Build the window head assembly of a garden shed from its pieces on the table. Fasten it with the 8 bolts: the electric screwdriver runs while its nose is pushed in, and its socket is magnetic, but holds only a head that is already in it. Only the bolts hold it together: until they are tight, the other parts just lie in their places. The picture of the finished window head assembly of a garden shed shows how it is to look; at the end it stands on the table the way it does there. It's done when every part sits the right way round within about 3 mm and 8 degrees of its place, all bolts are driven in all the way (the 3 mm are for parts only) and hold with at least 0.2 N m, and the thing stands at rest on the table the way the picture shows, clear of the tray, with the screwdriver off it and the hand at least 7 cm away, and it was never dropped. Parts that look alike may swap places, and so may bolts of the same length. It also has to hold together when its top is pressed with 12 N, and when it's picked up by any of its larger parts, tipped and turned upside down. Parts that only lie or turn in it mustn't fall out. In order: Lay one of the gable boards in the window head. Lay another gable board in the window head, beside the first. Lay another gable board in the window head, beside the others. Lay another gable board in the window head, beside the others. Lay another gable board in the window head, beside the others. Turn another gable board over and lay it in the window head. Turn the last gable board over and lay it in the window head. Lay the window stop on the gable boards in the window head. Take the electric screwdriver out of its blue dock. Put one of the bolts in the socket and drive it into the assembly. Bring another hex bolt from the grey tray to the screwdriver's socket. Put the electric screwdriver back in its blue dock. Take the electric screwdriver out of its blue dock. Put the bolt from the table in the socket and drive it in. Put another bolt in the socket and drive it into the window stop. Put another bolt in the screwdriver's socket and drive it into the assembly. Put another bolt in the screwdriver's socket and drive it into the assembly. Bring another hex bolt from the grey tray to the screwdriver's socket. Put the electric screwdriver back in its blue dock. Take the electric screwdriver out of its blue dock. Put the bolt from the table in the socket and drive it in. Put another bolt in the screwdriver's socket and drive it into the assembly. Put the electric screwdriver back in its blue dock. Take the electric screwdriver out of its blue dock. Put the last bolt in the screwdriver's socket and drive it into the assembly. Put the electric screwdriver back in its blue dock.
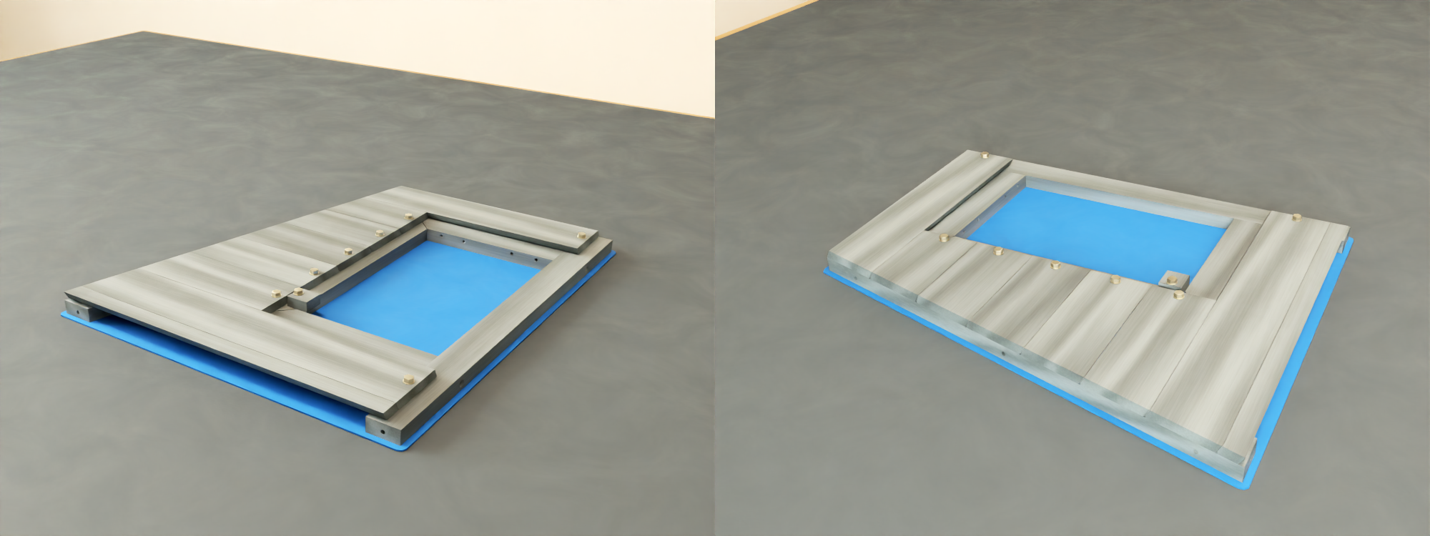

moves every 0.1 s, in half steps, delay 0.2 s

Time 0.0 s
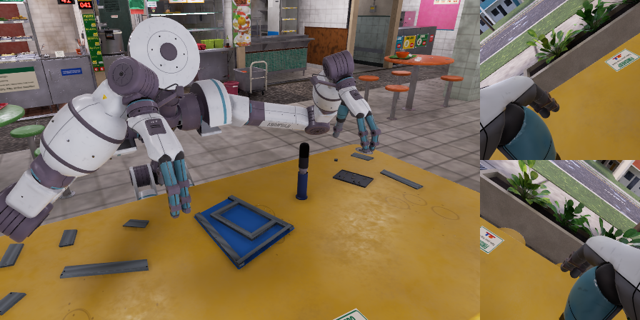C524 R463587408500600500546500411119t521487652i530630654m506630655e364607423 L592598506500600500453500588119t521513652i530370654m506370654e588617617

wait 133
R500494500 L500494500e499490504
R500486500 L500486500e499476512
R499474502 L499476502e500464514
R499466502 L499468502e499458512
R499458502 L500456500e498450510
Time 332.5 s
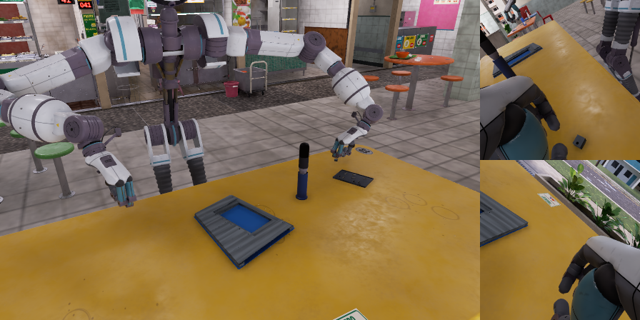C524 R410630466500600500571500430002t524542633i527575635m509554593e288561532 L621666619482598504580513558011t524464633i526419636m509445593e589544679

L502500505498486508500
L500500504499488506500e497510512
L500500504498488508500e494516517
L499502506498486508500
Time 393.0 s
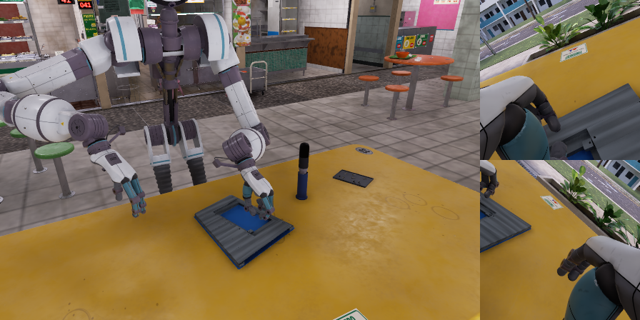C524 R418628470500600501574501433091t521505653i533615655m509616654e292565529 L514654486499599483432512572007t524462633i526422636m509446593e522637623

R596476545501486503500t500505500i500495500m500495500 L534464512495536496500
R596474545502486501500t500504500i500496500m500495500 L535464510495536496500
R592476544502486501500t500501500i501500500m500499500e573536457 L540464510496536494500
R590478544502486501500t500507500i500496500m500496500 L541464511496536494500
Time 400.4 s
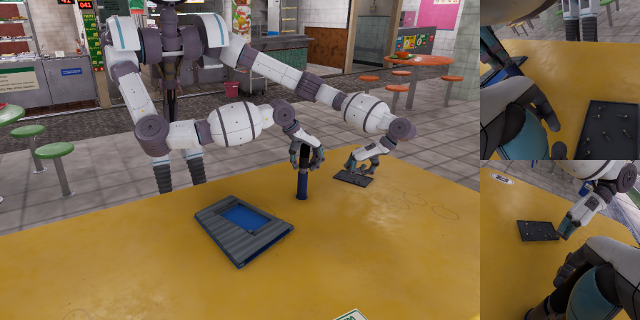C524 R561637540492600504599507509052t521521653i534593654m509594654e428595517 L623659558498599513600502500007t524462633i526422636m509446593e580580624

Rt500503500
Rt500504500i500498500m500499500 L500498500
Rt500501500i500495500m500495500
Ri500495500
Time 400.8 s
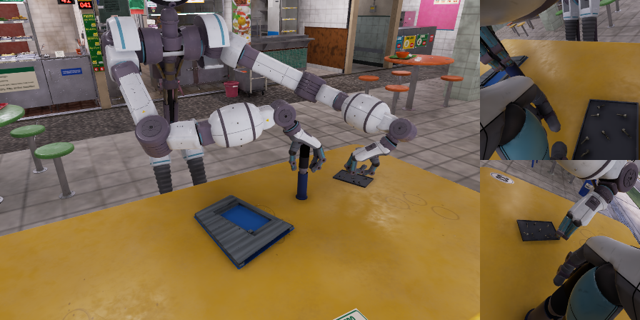C524 R561638540492600504599507509052t521521653i534594655m509594654e428595517 L623659558498599513600502500007t524462633i526422636m509446593e580580624

Ri500495500m500496500
Ri500495500m500496500
Ri500495500m500496500
Ri500495500m500496500
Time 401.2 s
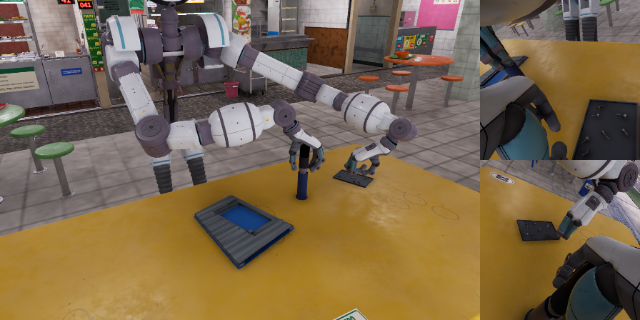C524 R561638540492600504599507509046t521522653i534587655m509589654e428595517 L623659558498599513600502500007t524462633i526422636m509446593e580580624

Ri500495500m500496500
Ri500495500m500496500
Ri500495500m500496500
Ri500495500m500496500
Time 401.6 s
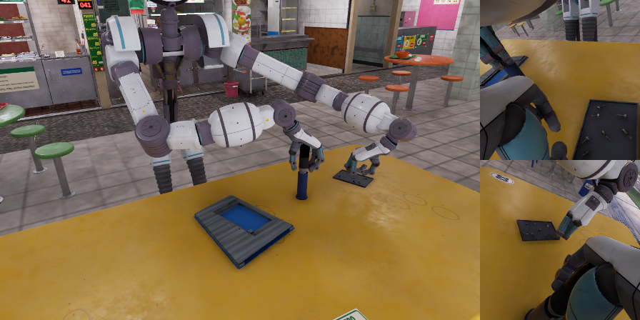C524 R561638540492600504599507509041t521522653i534581655m509584654e428595517 L623659558498599513600502500007t524462633i526422636m509446593e580580624

Ri500499500m500496500
R498504499m500496500
Rt500509499i499495499m500498499
R498506499t501522496i498488497m500493497
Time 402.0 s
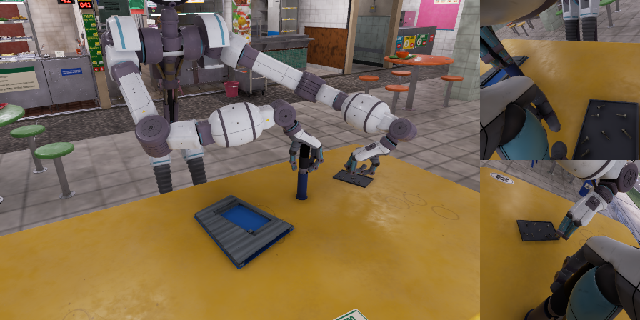C524 R561638540492600504599507509037t522522653i534579655m509580655e428595517 L623659558498599513600502500007t524462633i526422636m509446593e580580624

Rt503533492i498482494m500487494
Rt503529492i497481493m499484493
Rt503530491i497479493m499482493
hold
hold
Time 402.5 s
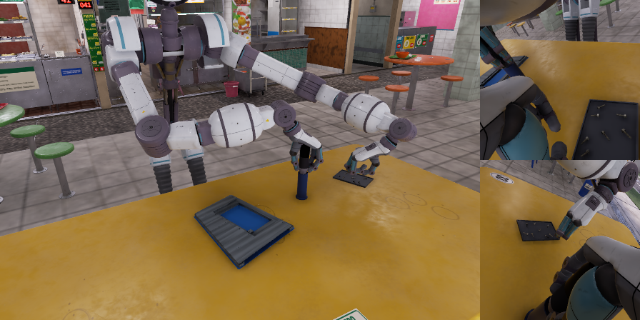C524 R561638540493600504599507509025t522531652i534575655m509578654e428595517 L623659558498599513600502500007t524462633i526422636m509446593e580580624

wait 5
Re510594587
hold
R496502498m499484493e504538537
R498494499t503532490i496482493m499485493e499486488
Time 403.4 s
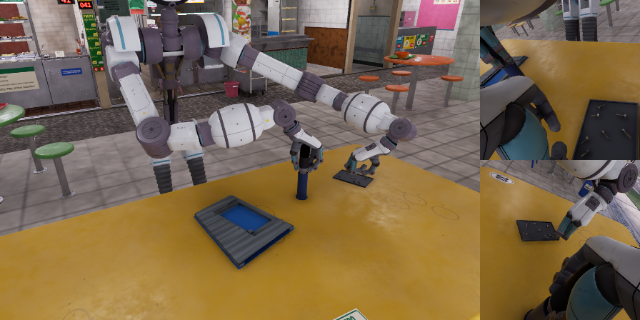C524 R561638541493600505599506509024t521531653i535574655m509577654e429607527 L623659558498599513600502500007t524462633i526422636m509446593e580581624

R496482498e498470472
R496466498
R498442499
R497428501
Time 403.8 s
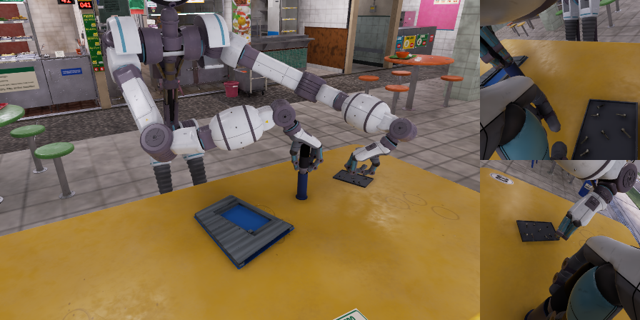C524 R561637540492600504599507509025t522531653i534574655m508577654e429603524 L623659558498599513600502500007t524462633i526422636m509446593e580580624

R497420501e513462477
R500416500e513444464
R501412498e512428455
R498418499
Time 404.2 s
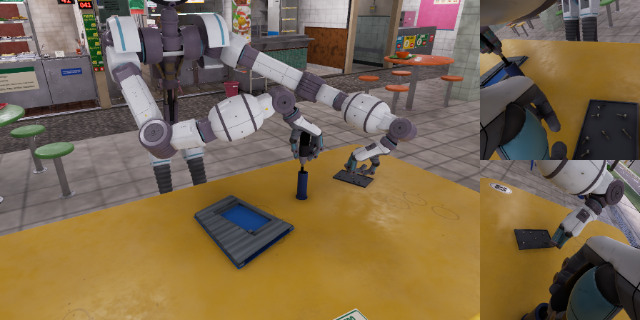C524 R561621540493600504599506509025t522531653i534574655m508577654e431595519 L623659558498599513600502500007t524462633i526422636m509446593e580580624

R498438499
R502460501
R502480501
hold
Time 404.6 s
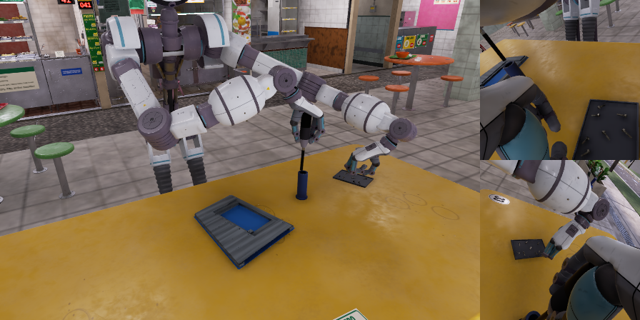C524 R560606540493600504599507509024t522531653i534574655m508577654e433586514 L623659558498599513600502500007t524462633i526422636m509446593e580580624

hold
hold
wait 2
Rt502532490
hold
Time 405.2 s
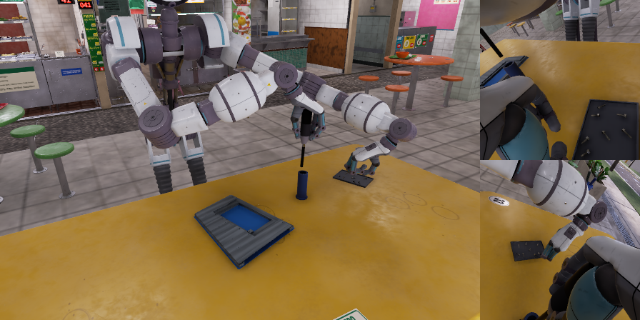C524 R561605540492600504599507509024t522531653i534574655m508577654e434586514 L623659558498599513600502500007t524462633i526422636m509446593e580580624

hold
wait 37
R496496498 L500496500
R492496494 L500492500
R478496485 L500486500
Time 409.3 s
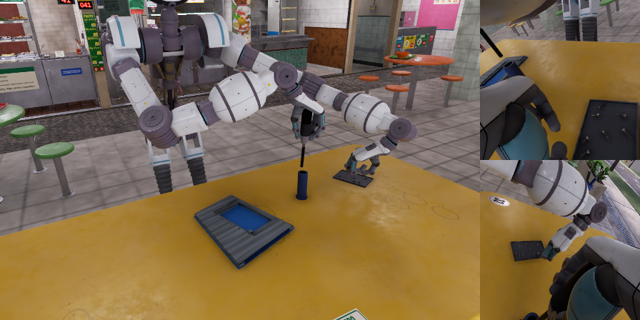C524 R561605540492600504599507509024t521531653i534574655m508577654e433586514 L623659558498599513600502500007t524462633i526422636m509446593e580580624

R463496476500498500500 L500482500
R442496459e442504473 L500494500500498500500
R424496446500496500500 L499512497t500499500i500502500
R415496440500496500500 L499518497t500495500i500505500
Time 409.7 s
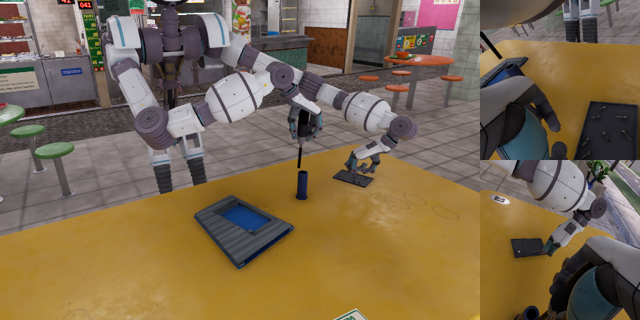C524 R555605536493600504599507510024t521531653i534574655m508577654e426587511 L624656558498599513600502500007t524462633i526422636m509446593e580579625

R415494440500496500500 L499512497t501496498i501504498m500500499
R415490440500496500500 Lt501490496i502510495m500500496
R417490441502496501500 Lt502485493i503514492
R416492443502496501500e418494477 Lt501488495i502511495m500500496
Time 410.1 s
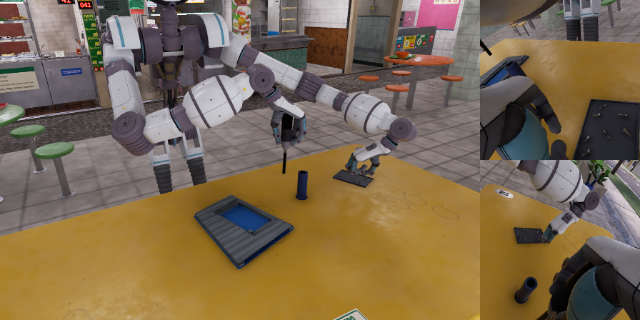C524 R535604522494600503599506513024t521531653i534574655m508577654e407588504 L623659557498599513600502501000t525456632i527428634m509446591e579580623

R414492444502496501500 Lt499505503i498494504m500500503
R413490441500496500500 Lt499507504m500500503
R412490438499496502500
R413490437501496503500 Lm500500502
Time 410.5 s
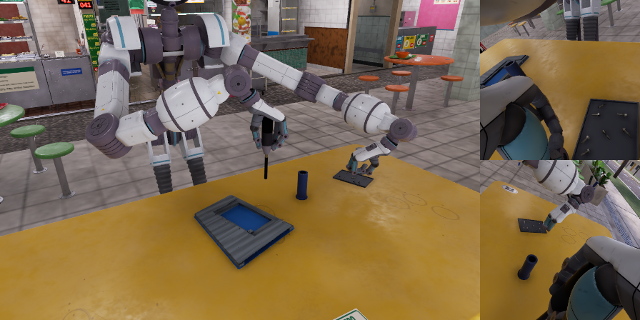C524 R516602509494600503599505516024t521531653i534574655m508577654e389588500 L623659557498599513600502501000t524454632i527429634m509446591e579580623

R413492437502496501500
R413494437500496500500
R414494439500496500500
R415494442502496501500
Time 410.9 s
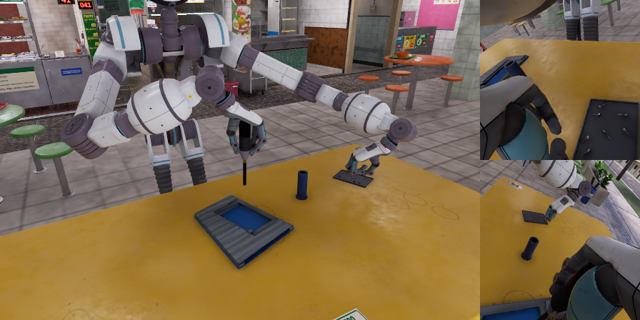C524 R499601497495600503598505519024t521531653i534574655m508577654e371586499 L623659557498599513600502501000t524457633i527427635m509446593e579580623

R415496442501496503500
R415496442499496502500
R415494442500496500500e431480505
R415494442500496500500
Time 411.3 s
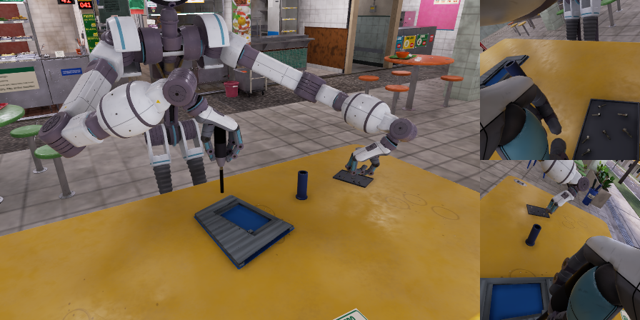C524 R481601484495600503598505522024t521531653i534574655m508577654e355584500 L623659557498599513600502501000t524457633i527427635m509446593e579580623

R417494441500496500500
R425494449501496503500
R435494454499496502500
R454494467
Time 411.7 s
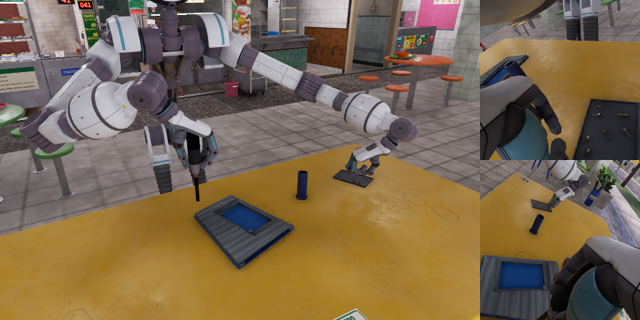C524 R462600472495600503597504525024t521531653i534574655m508577654e342581502 L623659557498599513600502501000t524457633i527427635m509446593e579580623

R466496478
R480496486
R490496493
hold
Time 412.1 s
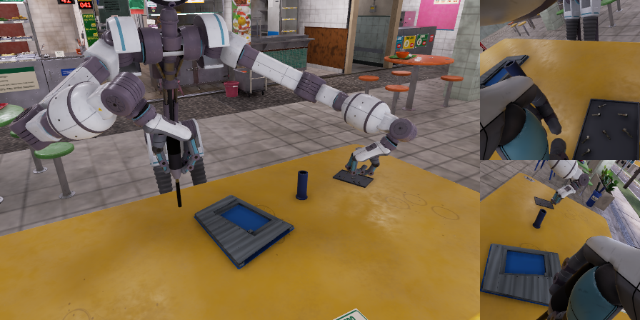C524 R453599465495600502596504526024t521531653i534574655m508577654e338579503 L623659557498599513600502501000t524457633i527427635m509446593e579580623

hold
hold
hold
hold
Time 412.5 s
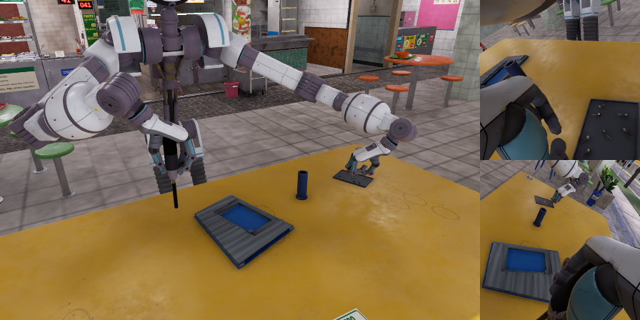C524 R452599464495600502596505526024t521531653i534574655m508577654e338579503 L623659557498599513600502501000t524457633i527427635m509446593e579580623

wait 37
L499500502500498500500
L497500505500496500500
L495496515500492500500
L491492529498486499500e515498567
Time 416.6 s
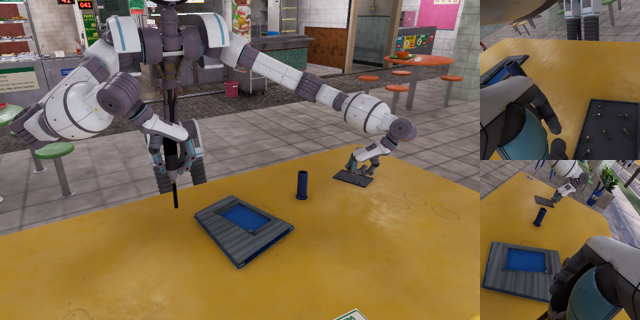C524 R452599464495600502596505526024t521531653i534574655m508577654e338579503 L623659558498599513600502502000t524457633i527427635m509446593e580581624

R499496502 L481494544499478497500
L470500559498472499500
L467510560499468502500
Rm500485494 L472524544499466502500
